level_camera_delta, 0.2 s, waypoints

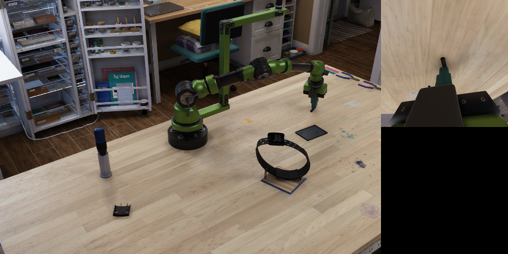R 555 972 1792, 13 97 22, -85 -1 53, 0. Camera 1757, -1 52 86, 100 3 0

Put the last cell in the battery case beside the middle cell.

R499492501500500500528
